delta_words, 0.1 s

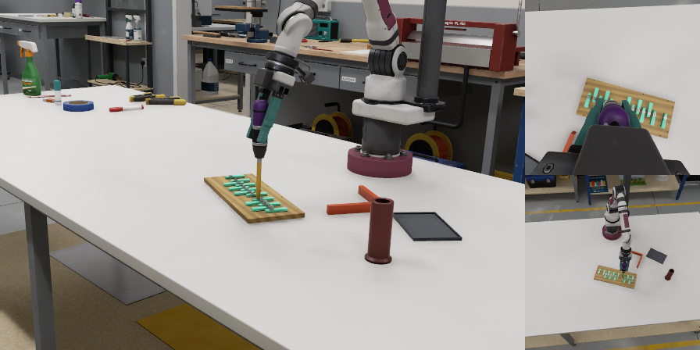R -4 293 1329, -30 94 -18, -53 -1 85, 32. Camera 1213, 1 27 96, 100 -2 0

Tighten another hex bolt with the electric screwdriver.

R down 3 tipaway 0 close 6
